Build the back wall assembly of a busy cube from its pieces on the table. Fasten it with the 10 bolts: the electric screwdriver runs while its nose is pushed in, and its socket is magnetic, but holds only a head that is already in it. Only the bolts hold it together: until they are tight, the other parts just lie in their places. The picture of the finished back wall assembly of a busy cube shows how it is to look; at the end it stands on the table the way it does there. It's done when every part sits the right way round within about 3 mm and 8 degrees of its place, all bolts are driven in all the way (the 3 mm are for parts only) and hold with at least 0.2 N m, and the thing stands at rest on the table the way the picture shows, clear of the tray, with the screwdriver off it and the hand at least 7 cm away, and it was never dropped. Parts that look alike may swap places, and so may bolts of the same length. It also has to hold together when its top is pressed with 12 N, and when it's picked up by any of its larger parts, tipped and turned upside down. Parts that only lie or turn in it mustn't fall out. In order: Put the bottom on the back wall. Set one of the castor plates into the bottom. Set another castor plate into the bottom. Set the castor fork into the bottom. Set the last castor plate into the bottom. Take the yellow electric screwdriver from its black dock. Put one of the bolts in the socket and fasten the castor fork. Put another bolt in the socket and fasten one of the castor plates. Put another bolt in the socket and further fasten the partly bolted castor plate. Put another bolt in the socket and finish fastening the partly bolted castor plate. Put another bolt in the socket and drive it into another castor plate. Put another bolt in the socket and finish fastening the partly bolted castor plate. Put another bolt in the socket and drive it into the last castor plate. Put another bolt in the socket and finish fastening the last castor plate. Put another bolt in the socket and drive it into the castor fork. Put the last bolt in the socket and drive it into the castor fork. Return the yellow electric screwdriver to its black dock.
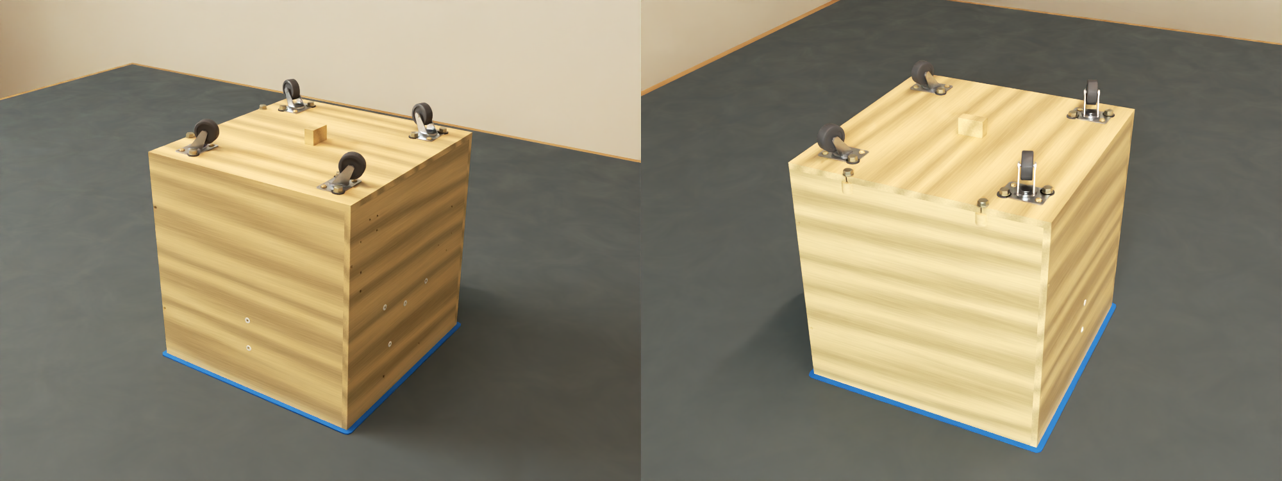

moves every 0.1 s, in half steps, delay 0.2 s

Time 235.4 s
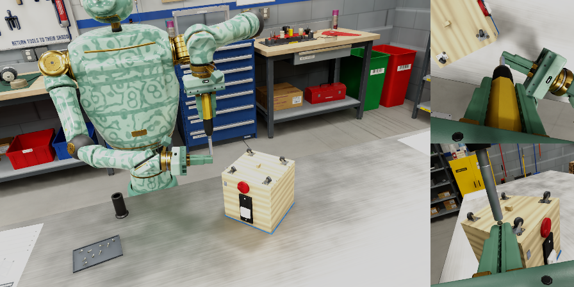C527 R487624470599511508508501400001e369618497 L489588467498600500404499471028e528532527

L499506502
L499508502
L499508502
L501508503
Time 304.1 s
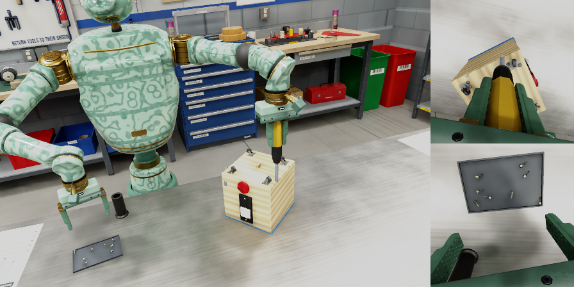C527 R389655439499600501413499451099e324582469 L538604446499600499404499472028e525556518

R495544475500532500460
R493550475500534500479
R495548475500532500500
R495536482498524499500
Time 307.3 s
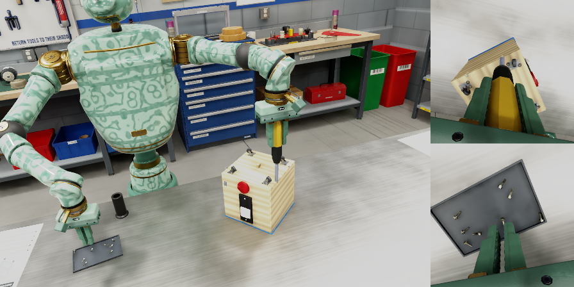C527 R387670431500600501401500484007e330589470 L538604446499600499404499472028e525556518

hold
R499504502
R501508504
R500514508499502502500
R498520512
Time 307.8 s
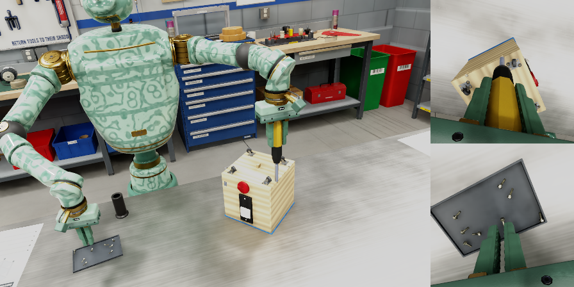C527 R387671431500600501401500484007e330590470 L538604446499600499404499472028e525556518

R498522512500502500500
R498522508
R498518506
R499514502
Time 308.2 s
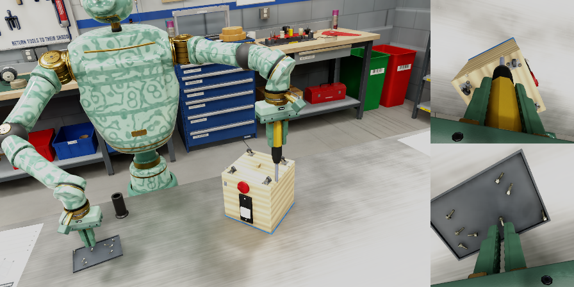C527 R387674433499600501401499486007e331591471 L538604446499600499404499472028e525556518

R500510500
R500508500
hold
hold
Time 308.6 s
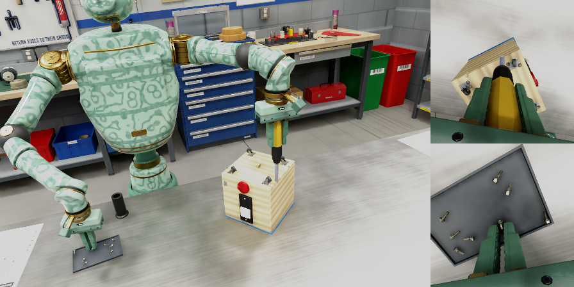C527 R386678433499600501401499486007e331593472 L538604446499600499404499472028e525556518

R502500501500500500503
R500500500500500500503
R500500500500500500497
R501500498
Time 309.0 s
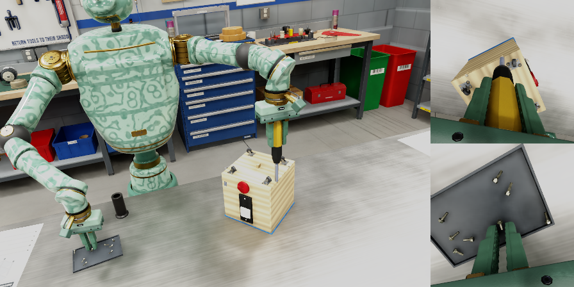C527 R386679433499600501401499486010e331594472 L538604446499600499404499472028e525556518

R501500496
R501502496
hold
R500502500
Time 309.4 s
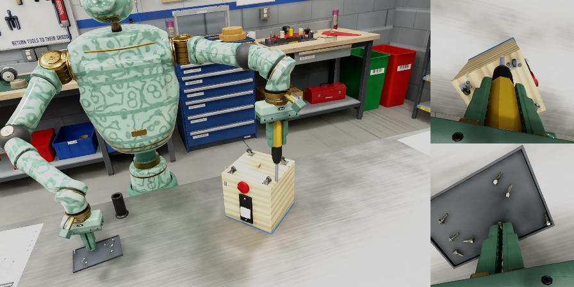C527 R386679433499600501401499486004e332594472 L538604446499600499404499472028e525556518

R500502500500500500495
hold
hold
R502500501
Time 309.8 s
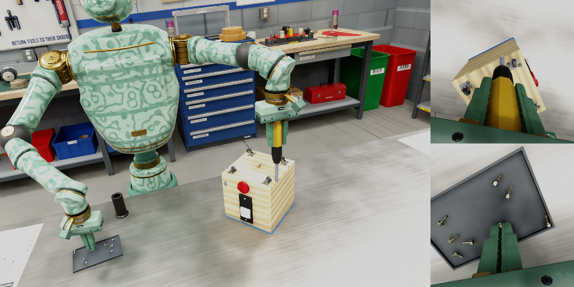C527 R386679433499600501401499486001e332594472 L538604446499600499404499472028e525556518

hold
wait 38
R502496501 L499506502
R504490501501498498500 L499504502
R515478505500492492500 L499498502
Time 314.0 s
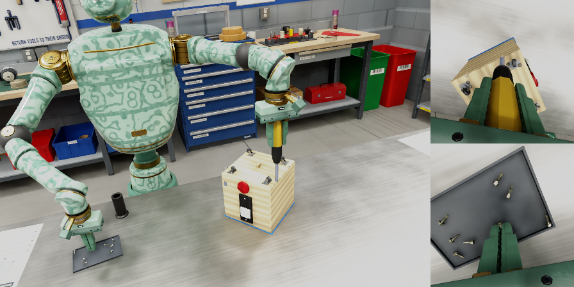C527 R386679433499600501401499486001e332594472 L538604446499600499404499472028e525556518

R532464510501484484500 L499492502
R553452518499474475500 L497482501
R575442527499464464500 L497468503
R586440533496460459500 L484456510
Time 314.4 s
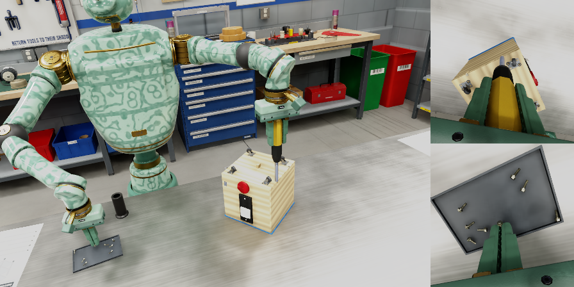C527 R392673434508600501403508477001e330592472 L538603446499600499404499472028e525555518

R592442535493458456500e491502503 L471454518
R598444536487458454500 L451456525
R599448533485460454500 L431464535
R599452533483462453500 L416470541
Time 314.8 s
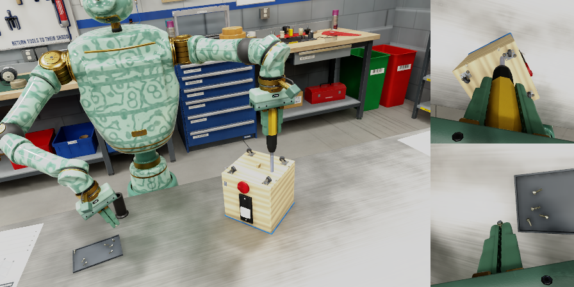C527 R408662441533594503417530452001e327592473 L534596448499600499404499472028e526552519

R600456535479464452500 L411476544
R600458535475466452500 L407482543
R600458535473468452500 L405484544
R600458535470472453500 L409488545
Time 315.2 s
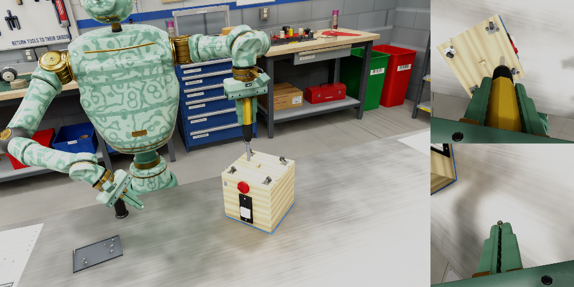C527 R432650449565576506453546424001e329597475 L516589457499600499404499472028e531548526

R602458536467474452500 L414492542
R602458536465478451500 L431496533
R600456537465482451500 L453500523
R598454536465484451500 L473500513
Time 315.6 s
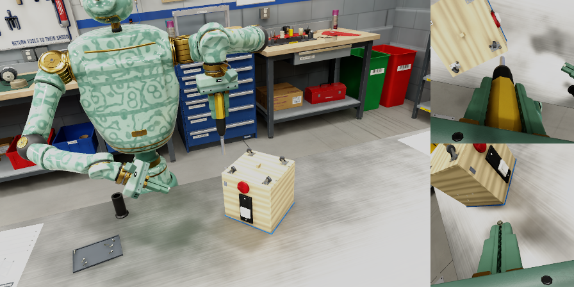C527 R453640457585551507486536408001e338606480 L497587466499600499404499472028e531544528

R594454535464488453500 L490498505
R590456534468492461500
R584458532475496471500
R567466527485498481500
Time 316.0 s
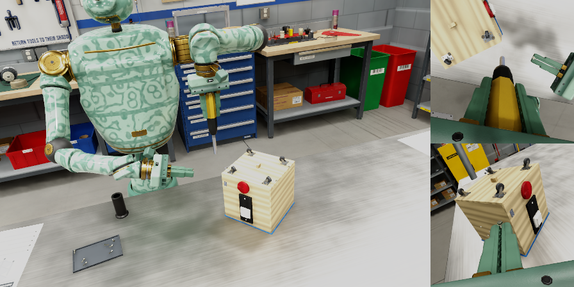C527 R473631465597522508506512401001e353616489 L492588468499600500404499472028e531543527

R547476519492500491500
R526486510
hold
hold
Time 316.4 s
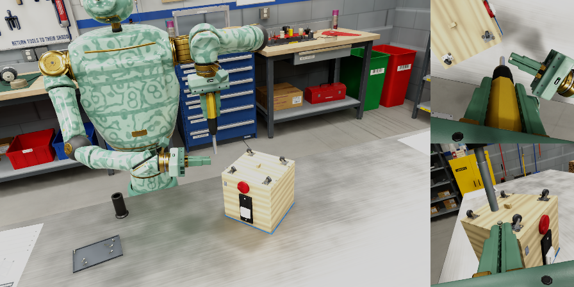C527 R486624469599511508508501400001e367618496 L492588468499600500404499472028e531543527

hold
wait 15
L494498500
L488498498
L484500497
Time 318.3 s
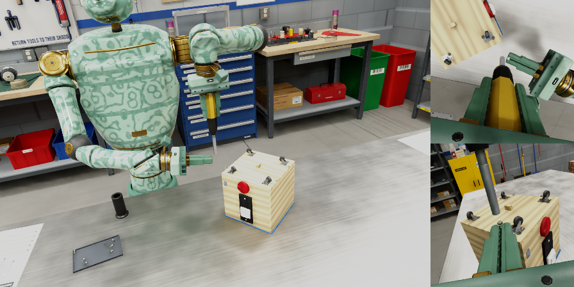C527 R487624469599511508508501400001e368618495 L492588468499600500404499472028e531543527

L487500496
L490502499
L496504501
R499498502 L497506501
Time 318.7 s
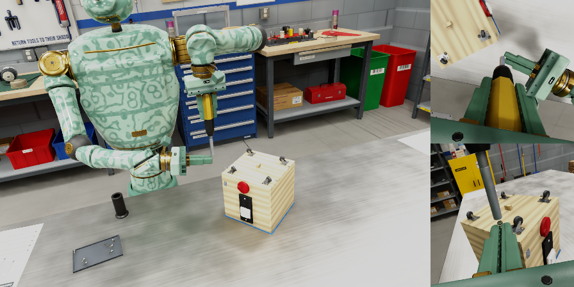C527 R487624469599511508508501400001e368618495 L490588467499600500404499472028e530543525

L499506502
L500508500
L500512500
L499512502
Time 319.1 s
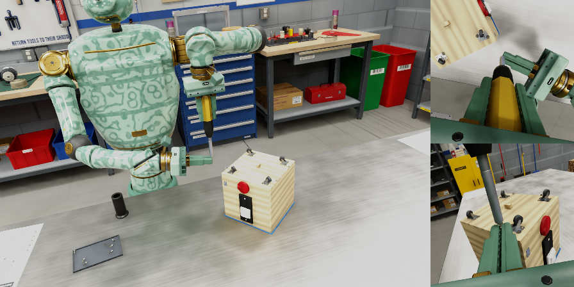C527 R487625470599512508508501400001e368618495 L489589467499600500404499472028e530544525

L501510503
hold
hold
hold
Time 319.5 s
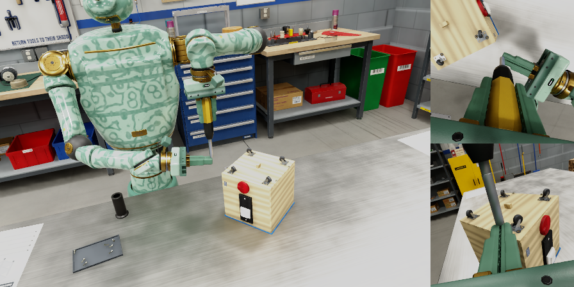C527 R487625469599512508508501400001e368618495 L489591467498600500404498472028e530545525

L497506503
L497506501
L498504499
L501502498
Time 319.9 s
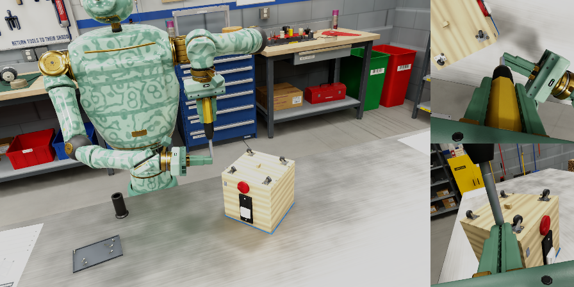C527 R487625469599512508508501400001e368618495 L489591467499600500404499471028e530545525

L500500500
L499498502
L497496503
hold
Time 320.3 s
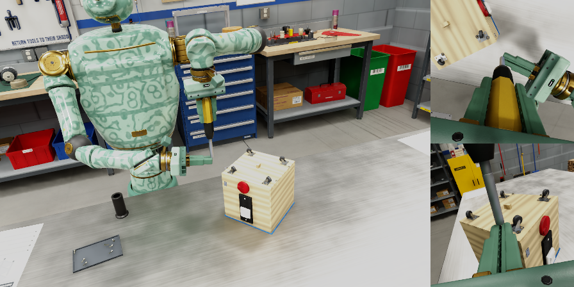C527 R487624469599512508508501400001e368618495 L489590467499600500404499471028e530544525

hold
hold
hold
hold
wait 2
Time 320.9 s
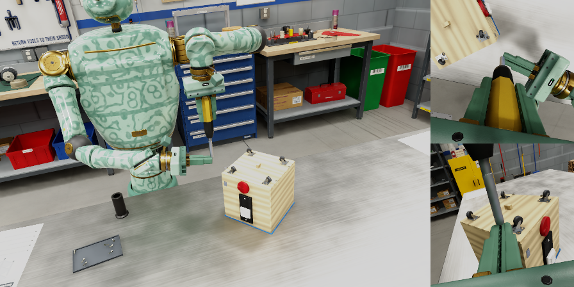C527 R487624469599512508508501400001e368618495 L489590467499600500404499471028e530544525

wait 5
R499496502501500498514
R499496502501500498508
hold
hold
hold
hold
